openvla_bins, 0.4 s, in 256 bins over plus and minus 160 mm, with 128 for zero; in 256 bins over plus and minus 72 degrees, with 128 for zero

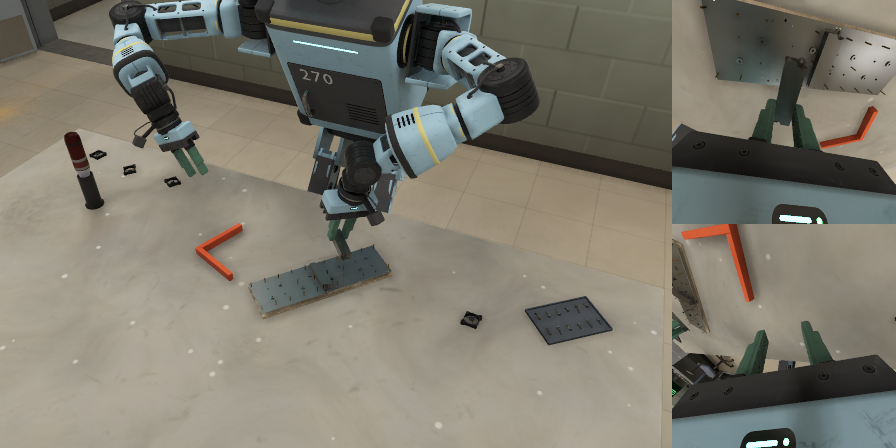R -350 -135 1421, 42 81 41, -73 3 69, 45. L 5 22 1277, -23 68 70, -91 10 -40, 23. Base. Camera 921, 0 -77 -64

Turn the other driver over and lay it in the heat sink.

84 111 159 140 97 147 105 145 147 128 119 138 110 3 128 128 128
